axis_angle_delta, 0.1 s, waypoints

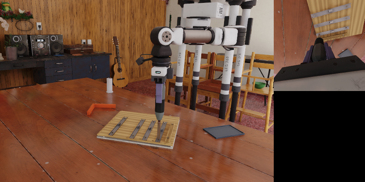R 813 129 191, 0 2 -100, -92 -39 0, 34. Base. Camera 1497 557 439, -76 -60 -27, -62 78 2

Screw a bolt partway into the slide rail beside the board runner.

position: 0.0 0.0 -0.3; rotation: -0.99 0.10 -0.09 0.9; gripper: 0.0
base: 0.0 0.0 0.0
